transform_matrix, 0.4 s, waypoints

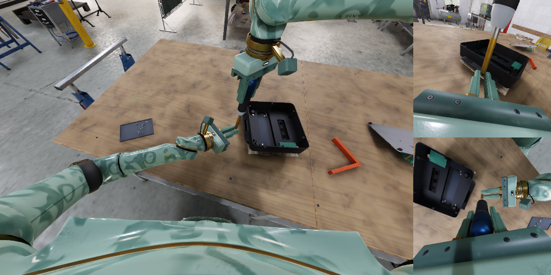R 490 -99 252, -1 1 -100, -62 79 1, 35. L 482 -89 84, 55 -80 -25, -82 -57 0, 10. Base. Head 3 58. Camera 163 3 531, 53 2 -85, 5 -100 0
right matrix: -0.786 -0.618 -0.011 0.490 -0.618 0.786 0.008 -0.099 0.003 0.013 -1.000 0.252; gripper: 0.035
left matrix: 0.143 -0.824 0.549 0.482 -0.200 -0.567 -0.799 -0.089 0.969 0.004 -0.246 0.084; gripper: 0.010
base: 0.000 0.000 0.000
head: 0.046 1.011

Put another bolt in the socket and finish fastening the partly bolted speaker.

right matrix: -0.786 -0.618 -0.012 0.499 -0.618 0.786 0.006 -0.104 0.006 0.013 -1.000 0.272; gripper: 0.025
left matrix: 0.143 -0.823 0.549 0.482 -0.200 -0.567 -0.799 -0.088 0.969 0.004 -0.246 0.084; gripper: 0.013
